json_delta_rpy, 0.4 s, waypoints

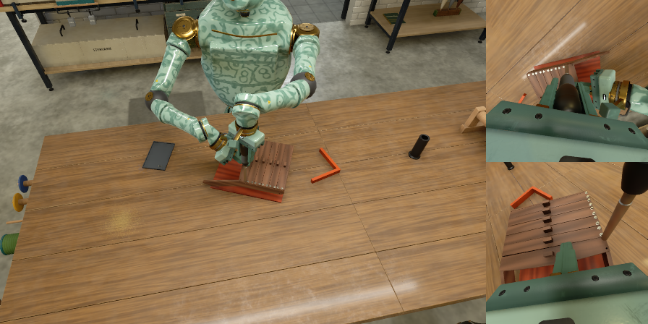R 561 51 93, 11 76 -64, 99 -14 0, 0. L 634 54 222, 0 -1 -100, -57 -82 1, 34. Base. Camera 1370 120 1068, -64 -6 -77, -10 99 0

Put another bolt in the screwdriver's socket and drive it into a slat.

{"right": {"position": {"x": 0.2, "y": 0.0, "z": -0.1}, "grip": 0.03}, "left": {"position": {"x": -3.3, "y": 0.6, "z": -0.7}, "rotation": {"roll": 0.1, "pitch": -0.3, "yaw": 0.0}, "grip": 0.00}, "base": {"forward": 0.1, "left": 0.0, "turn_left": 0.0}}
